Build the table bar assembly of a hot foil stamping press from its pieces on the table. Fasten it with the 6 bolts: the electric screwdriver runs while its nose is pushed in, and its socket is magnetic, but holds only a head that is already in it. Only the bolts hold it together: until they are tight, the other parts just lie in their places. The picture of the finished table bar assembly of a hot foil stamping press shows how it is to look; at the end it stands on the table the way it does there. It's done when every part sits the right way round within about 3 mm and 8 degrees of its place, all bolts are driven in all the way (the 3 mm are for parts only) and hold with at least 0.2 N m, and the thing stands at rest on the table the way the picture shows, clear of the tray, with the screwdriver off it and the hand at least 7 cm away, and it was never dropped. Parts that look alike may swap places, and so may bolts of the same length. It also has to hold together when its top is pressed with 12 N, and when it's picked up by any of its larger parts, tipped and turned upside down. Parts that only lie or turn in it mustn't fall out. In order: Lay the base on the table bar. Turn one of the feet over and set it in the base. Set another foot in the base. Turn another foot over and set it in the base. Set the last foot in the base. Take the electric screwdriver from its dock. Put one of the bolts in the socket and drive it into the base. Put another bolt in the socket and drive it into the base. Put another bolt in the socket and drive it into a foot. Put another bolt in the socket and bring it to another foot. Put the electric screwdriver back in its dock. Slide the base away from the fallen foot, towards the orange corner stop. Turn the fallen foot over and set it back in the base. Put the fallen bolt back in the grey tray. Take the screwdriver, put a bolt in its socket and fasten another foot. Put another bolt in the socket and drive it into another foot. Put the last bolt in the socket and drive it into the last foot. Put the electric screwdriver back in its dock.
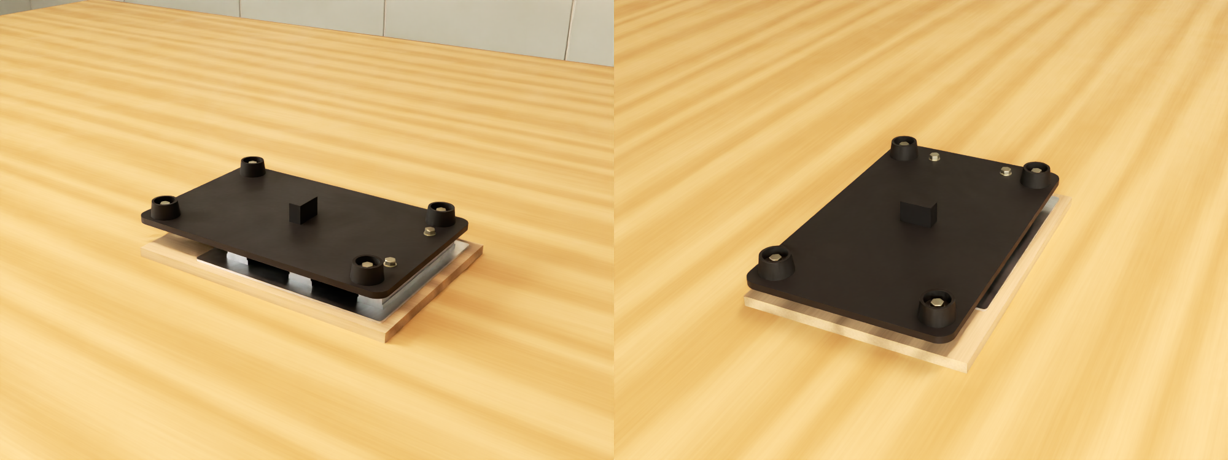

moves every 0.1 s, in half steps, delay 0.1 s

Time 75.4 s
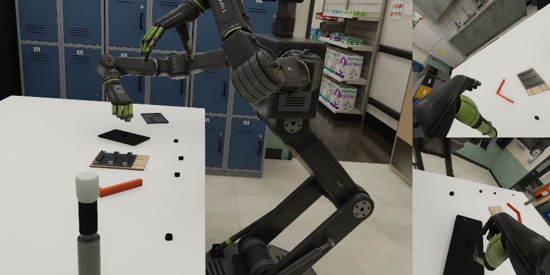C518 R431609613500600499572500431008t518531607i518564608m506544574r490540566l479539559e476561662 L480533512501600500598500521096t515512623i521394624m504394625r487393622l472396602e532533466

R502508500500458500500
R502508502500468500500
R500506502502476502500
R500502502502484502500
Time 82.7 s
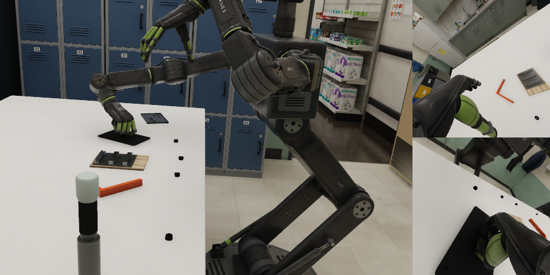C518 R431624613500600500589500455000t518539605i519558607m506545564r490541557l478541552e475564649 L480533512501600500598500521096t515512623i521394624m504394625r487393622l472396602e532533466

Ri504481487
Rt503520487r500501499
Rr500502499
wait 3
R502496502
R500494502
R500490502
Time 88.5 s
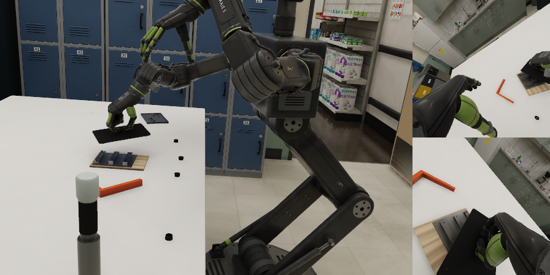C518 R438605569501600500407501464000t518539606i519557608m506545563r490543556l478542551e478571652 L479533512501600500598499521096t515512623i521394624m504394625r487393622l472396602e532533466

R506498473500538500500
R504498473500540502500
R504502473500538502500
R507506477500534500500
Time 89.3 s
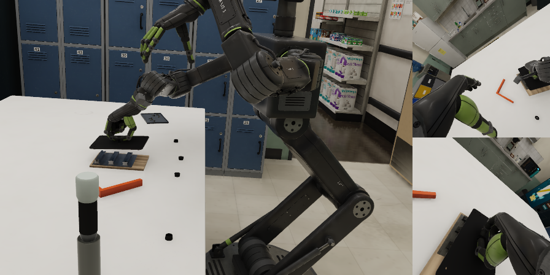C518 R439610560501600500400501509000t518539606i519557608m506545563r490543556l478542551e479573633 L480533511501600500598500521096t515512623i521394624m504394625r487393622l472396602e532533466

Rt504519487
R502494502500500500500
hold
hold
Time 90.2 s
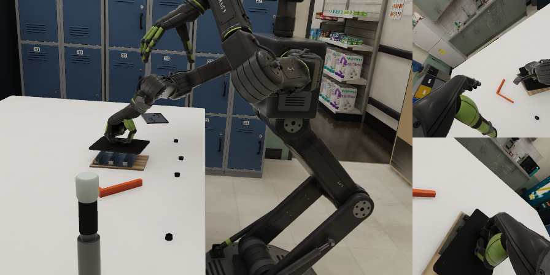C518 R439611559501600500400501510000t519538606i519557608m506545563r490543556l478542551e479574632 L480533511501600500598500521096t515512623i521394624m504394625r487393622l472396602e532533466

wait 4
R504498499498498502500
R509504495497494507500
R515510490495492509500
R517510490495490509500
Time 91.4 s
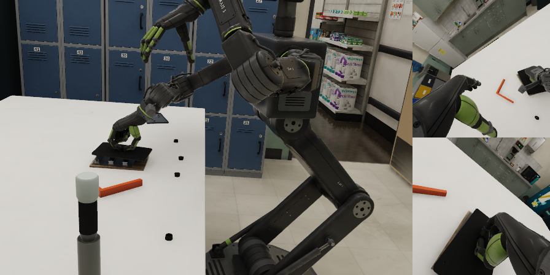C518 R442616556493600496400493500000t519538606i519557608m506545563r490543556l478542551e481579634 L480533511501600500598500521096t515512623i521394624m504394625r487393622l472396602e532533466

R502508502
R500506502
R500502502
hold
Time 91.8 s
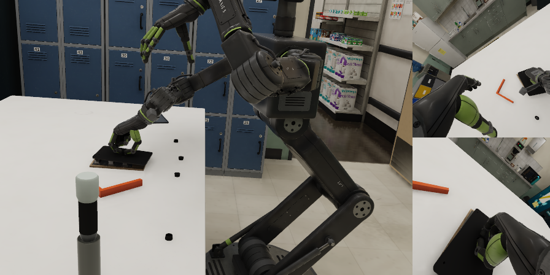C518 R442619556493600497400493500000t519538606i519557608m506545563r490543556l478542551e482579634 L479533511501600500598500521096t515512623i521394624m504394625r487393622l472396602e532533466

Rt502520487
hold
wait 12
R503498504500496500500
R501500504500494500500
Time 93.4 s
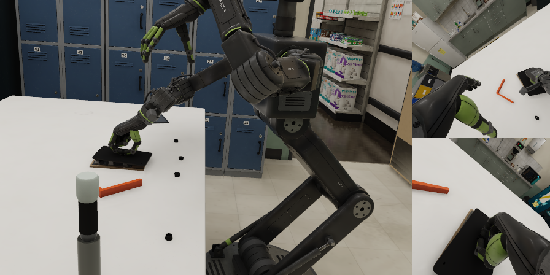C518 R442619556493600496400493499000t519538606i519557608m506545563r490543556l478542551e482580635 L480533511501600500598500521096t515512623i521394624m504394625r487393622l472396602e532533466

R500500502500494500500i505480483e497496507
R500500502500494502500t502519488
R502500502498494502500
R502500502498494500500
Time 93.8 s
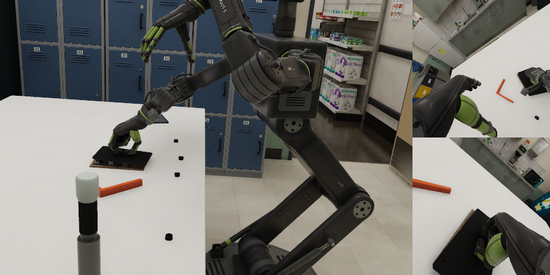C518 R442619556492600496400492495000t519538606i518557608m506545563r490543556l478542551e481579636 L480533512500600500598500521096t515512623i521394624m504394625r487393622l472396602e532533466

R502500502500494500500
R502500502500494500500
R503500504500494500500
R501500504500494500500
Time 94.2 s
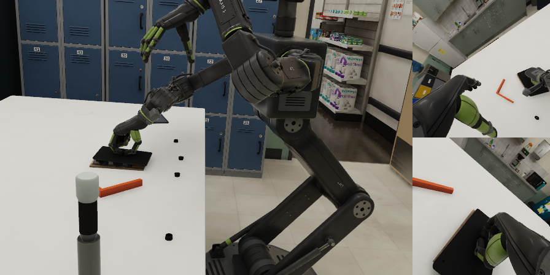C518 R443619556493600496401492491000t519538606i518557608m506545563r490543556l478542551e481579637 L480533511501600500598500521096t515512623i521394624m504394625r487393622l472396602e532533466

R500500502500494500500
R500500502500494500500
hold
hold
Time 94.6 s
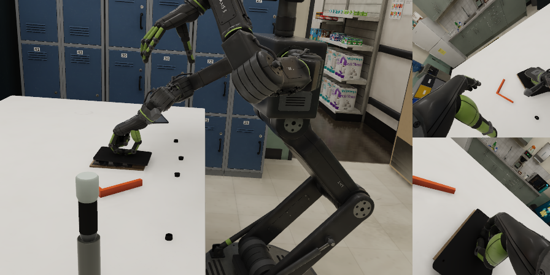C518 R442619556493600495401493488000t519538606i518557608m506545563r490543556l478542551e481579638 L480533512501600500598500521096t515512623i521394624m504394625r487393622l472396602e532533466

hold
hold
Rt501519488
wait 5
R498498502
hold
R501498504
hold
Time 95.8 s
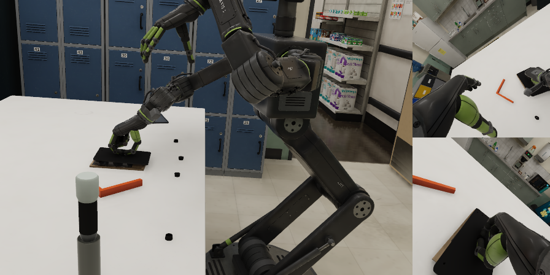C518 R442619556493600495401493487000t519538606i519557608m506545563r490543556l478542551e481579638 L479533511501600500598499521096t515512623i521394624m504394625r487393622l472396602e532533466

Ri505480482
R501496506
hold
hold
R499496504
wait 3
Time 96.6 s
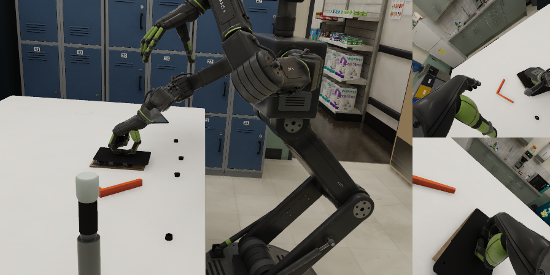C518 R442619556493600495401493487000t519538606i519557608m506545563r490543556l478542551e481579638 L480533511501600500598500521096t515512623i521394624m504394625r487393622l472396602e532533466

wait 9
R503496504500506500500
R503498504500510500500
R503498504500512500500t501519488
R503498506500512500500
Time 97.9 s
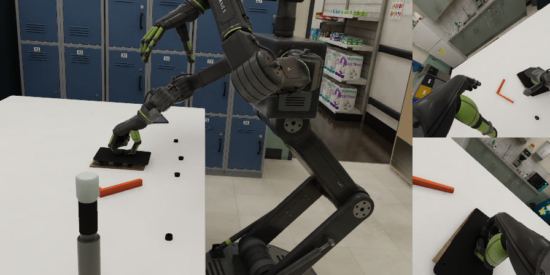C518 R442619556493600496401493491000t519538606i519557608m506545563r490543556l478542551e481579637 L479533511501600500598499521096t515512623i521394624m504394625r487393622l472396602e532533467

R501498504500512500500
R501498504500512500500
R501498504498512500500
R500498502500512500500e500496486
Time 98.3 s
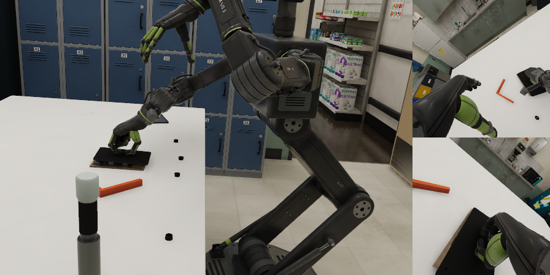C518 R442619556493600496400493499000t518538606i519557608m506545563r490543556l478542551e482580635 L480533511501600500598500521096t515512623i521394624m504394625r487393622l472396602e532533467

R502498500500512500500
R504498499500512502500
R504498501500512500500
R503498504500512500500
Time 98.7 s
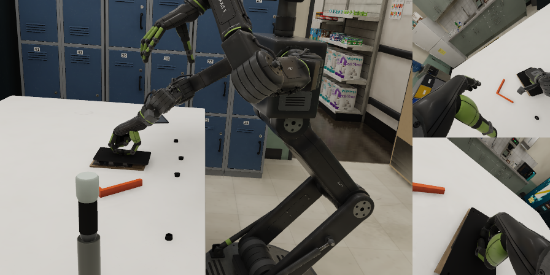C518 R442619556492600497401492509000t517538606i519557608m506545563r490543556l478542551e482579631 L479533512501600500598500521096t515512623i521394624m504394625r487393622l472396602e532533467

hold
hold
R503498504500502500500
hold
hold
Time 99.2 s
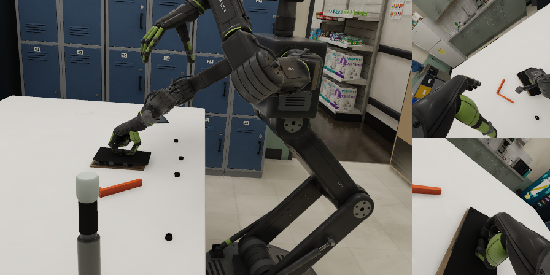C518 R442619556492600497401492514000t517538606i519557608m506545563r490543556l478542551e483580630 L480533511501600500598500521096t515512623i521394624m504394625r487393622l472396602e532533466

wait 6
R504500501
hold
R502498500
hold
R504498499
R506498501
hold
R507498503
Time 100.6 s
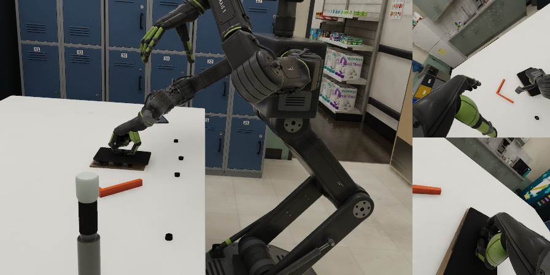C518 R442619556492600497401492514000t517538606i519557608m506545563r490543556l478542551e483580630 L479533512501600500598499521096t515512623i521394624m504394625r487393622l472396602e532533466

hold
R506498501t504519488
R504498501
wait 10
R504498499
hold
hold
hold
R506498501500502500500i505480483
hold
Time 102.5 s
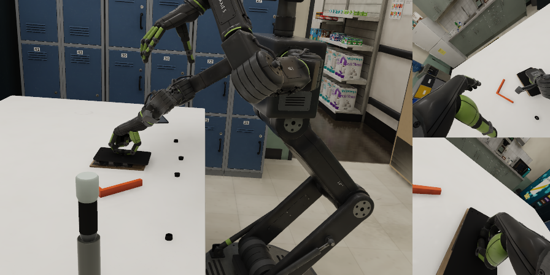C518 R442619556492600498401492514000t517538606i519557608m506545563r490543556l478542551e483580630 L480533512501600500598500521096t515512623i521394624m504394625r487393622l472396602e532533466

R504498501
R503498504
hold
hold
R504498501
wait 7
Rt505519488
hold
hold
R504498499
R506498497
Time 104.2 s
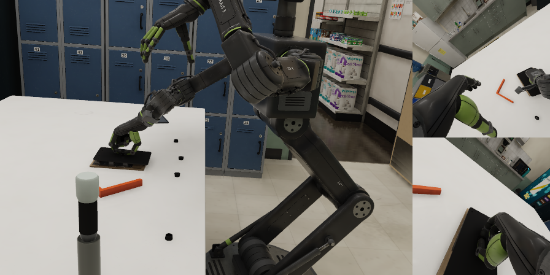C518 R442619556492600498401492514000t517538606i518557608m506545563r490543556l478542551e483580630 L480533512501600500598500521096t515512623i521394624m504394625r487393622l472396602e532533466

R506498499
R506498501
hold
R505498503
R502498502
hold
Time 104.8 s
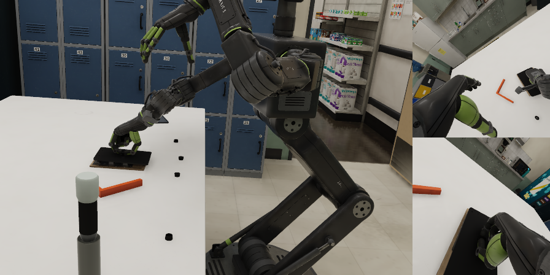C518 R442619556492600498401492514000t517538606i518557608m506545563r490543556l478542551e483580630 L479533511501600500598499521096t515512623i521394624m504394625r487393622l472396602e532533466

R502498500
R502496500
R504496499
R504498499t505520487
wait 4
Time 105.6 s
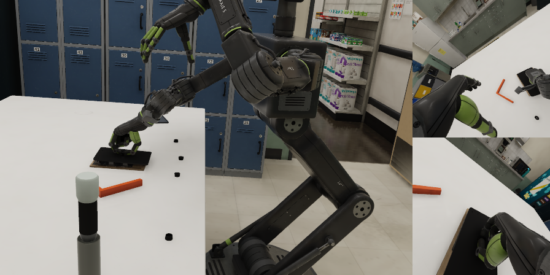C518 R442619556492600498401492514000t517538606i518557608m506545563r490543556l478542551e483580630 L480533512501600500598500521096t515512623i521394624m504394625r487393622l472396602e532533466

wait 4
Rt506520487
R504498501
R507498503
hold
R505498503
hold
hold
hold
R504500501
hold
R506500501
hold
R504498501
hold
hold
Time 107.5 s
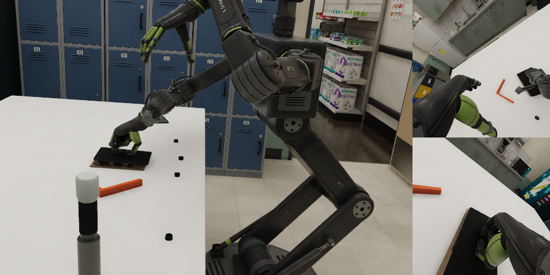C518 R442619556492600498401492514000t517538606i518557608m506545563r490543556l478542551e483580630 L480533511501600500598500521096t515512623i521394624m504394625r487393622l472396602e532533466

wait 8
R503500504
Ri505481483
R502498502
R502498500
R504498497
hold
R506498499
R506498501
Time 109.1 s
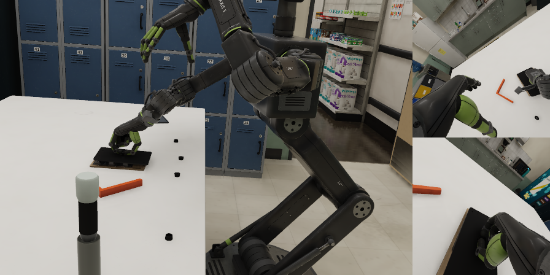C518 R443619556492600498401492514000t517538606i519557608m506545563r490543556l478542551e483580630 L480533512501600500598500521096t515512623i521394624m504394625r487393622l472396602e532533466

hold
R507498503
R504498501t506519488
hold
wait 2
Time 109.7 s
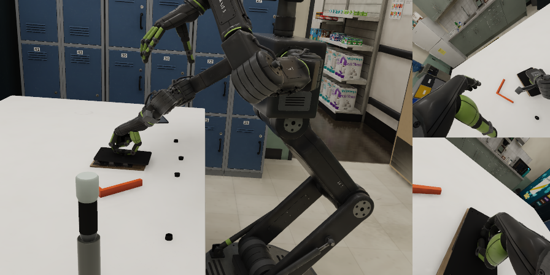C518 R443619556492600498401492514000t517539606i519558608m506545563r490543556l478542551e483580630 L480533512501600500598500521096t515512623i521394624m504394625r487393622l472396602e532533466

hold
hold
hold
hold
hold
Rt507519488i505480484
hold
hold
hold
hold
hold
hold
hold
hold
hold
hold
hold
hold
hold
hold
hold
hold
hold
Rt507520487
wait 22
Rt508520487
hold
hold
hold
hold
hold
hold
hold
hold
hold
hold
hold
hold
hold
hold
Ri505481484
hold
hold
hold
hold
hold
hold
hold
hold
hold
hold
hold
hold
hold
hold
hold
hold
hold
hold
hold
hold
hold
Ri505481485
hold
hold
hold
hold
hold
hold
hold
hold
hold
hold
hold
hold
hold
hold
hold
Rt509520487
hold
hold
hold
hold
hold
hold
hold
hold
hold
hold
hold
R502498502
R498498502
R494500503
hold
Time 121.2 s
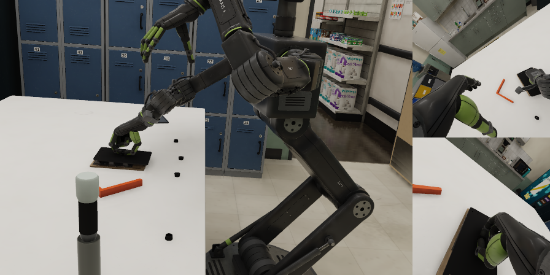C518 R442619556492600498401493514000t518538606i518557607m506545563r490543556l478542551e483580630 L480533512500600500598500521096t515512623i521394624m504394625r487393622l472396602e532533466

R498498500
R502496498
hold
R504496501
hold
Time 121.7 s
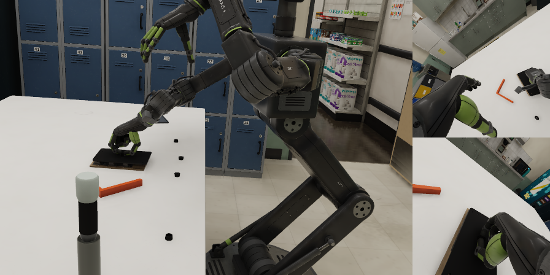C518 R442620556492600498401493514000t518538606i518557607m506545563r490543556l478542551e483580630 L480533512501600500598500521096t515512623i521394624m504394625r487393622l472396602e532533466

R503494504500502500500t507520487
R501494504
Re496494499
R500494502
hold
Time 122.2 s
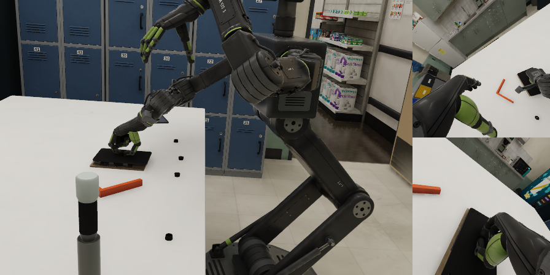C518 R442620556492600498401493514000t519538606i518557607m506545563r490543556l478542551e483580630 L480533511501600500598500521096t515512623i521394624m504394625r487393622l472396602e532533466

hold
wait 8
R500494502500498498500
R500494502501496496500
R500494502501494496500
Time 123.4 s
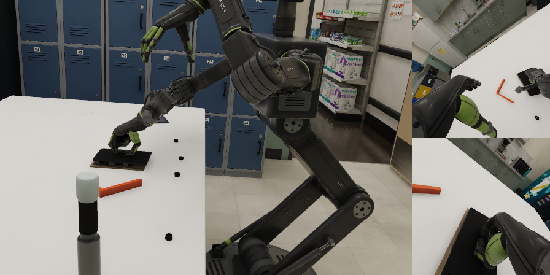C518 R442620556493600498401493513000t519538606i518557607m506545563r490543556l478542551e483580630 L480533511501600500598500521096t515512623i521394624m504394625r487393622l472396602e532533467

R500494502501492496500t506521486
R500494500501494496500
R500496500501496496500t504513493i503488492
R502494500t500502499i500498499
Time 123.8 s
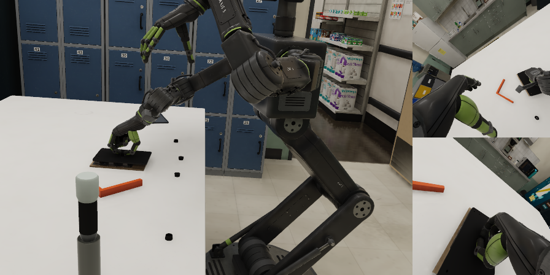C518 R442619556497600499400497508000t519538606i519557607m506545563r490543556l478542551e482579631 L480533512501600500598500521096t515512623i521394624m504394625r487393622l472396602e532533467

R502488502500496498500t500498500i500502500
R500476502501494496500t500496500i500504500
R500468502503492495500t499494500i499506500m500500502r500499501l500499501
R505462503t499494500m500499506r500500503l500500503
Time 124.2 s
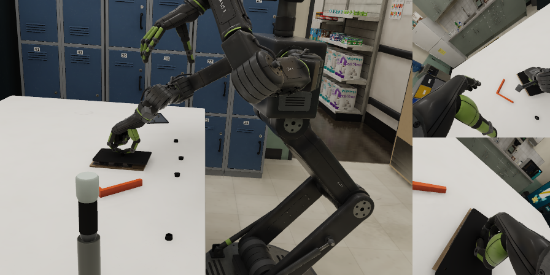C518 R442617556499600499400499504000t519536607i518559607m506545563r490543556l478542551e481577631 L480533511501600500598500521096t515512623i521394624m504394625r487393622l472396602e532533466

R505458505t499496500m500500506r500499504l500499504
R501462504500500498500t499498500m500500506r500497505
R498472502m500500505r500498505l501497504
Rm500499504r500499505l501498503e494488499
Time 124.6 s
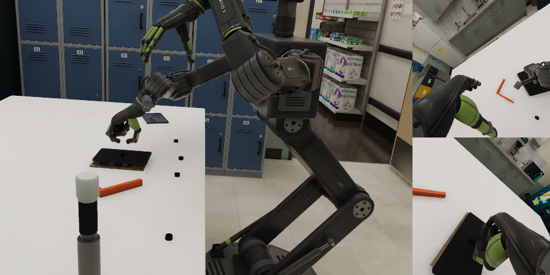C518 R442608556501600500400501502008t518530606i518564608m506544570r490541561l478540555e479574631 L480533511501600500598500521096t515512623i521394624m504394625r487393622l472396602e532533466

Rm500500502l501499503
Rm500500502r500500502
Rm500500501
Rl500500501
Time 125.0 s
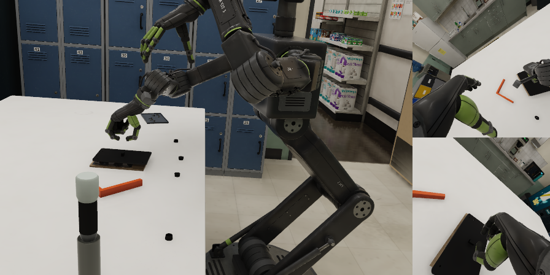C518 R442607556501600500400501502008t518530606i518564608m506543574r490540566l479539559e479573631 L480533511501600500598500521096t515512623i521394624m504394625r487393622l472396602e532533467

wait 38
R505498503
R517498506
R532498512t500498500i500501500
R547498516
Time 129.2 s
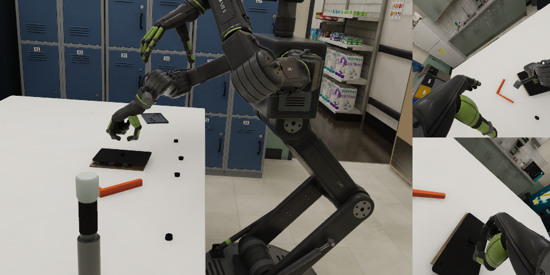C518 R444607557501600500400501502008t518530606i518564608m506543574r490540566l479539560e479574632 L480533511501600500598500521096t515512623i521394624m504394625r487393622l472396602e532533467

R559498520t500498500i500502500
R570500526e499504522
R577502531t499498500i499503500e488482528
R581506533e483468523
